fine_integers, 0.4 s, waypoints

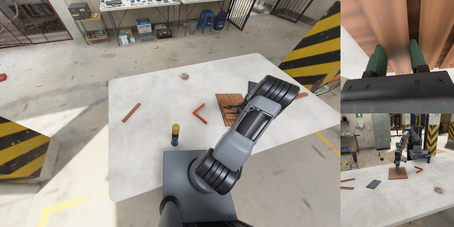R 437 -354 34, 0 -12 -99, 100 -2 0, 42. Base. Camera 11 164 733, 55 -2 -83, -3 -100 0
43717,-35443,3400,21770,21437,-1282,4173,0,0,0

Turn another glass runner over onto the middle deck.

43650,-35357,2971,21726,21395,-1362,3389,5,0,0
